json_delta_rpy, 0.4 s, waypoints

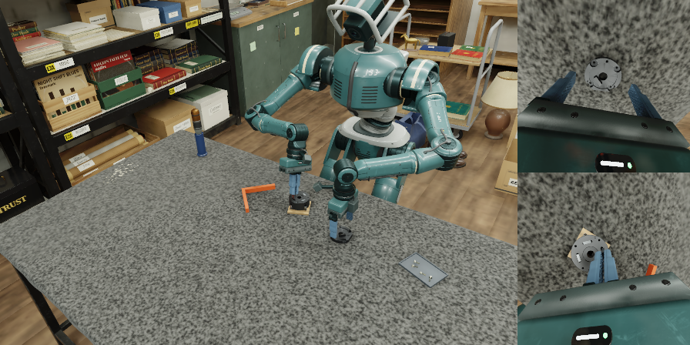R 481 -32 843, 31 12 -94, 91 -32 26, 4. L 514 178 809, 0 0 -100, -100 0 0, 96. Base. Camera 1412 636 1671, -63 -56 -54, -63 78 -7

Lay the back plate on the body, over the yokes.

{"right": {"position": {"x": -0.2, "y": -0.2, "z": 0.2}, "rotation": {"roll": 0.0, "pitch": 0.0, "yaw": 0.1}, "grip": 0.00}, "left": {"position": {"x": 0.1, "y": 0.0, "z": 0.0}, "rotation": {"roll": 0.4, "pitch": 0.4, "yaw": 0.0}, "grip": 0.78}}
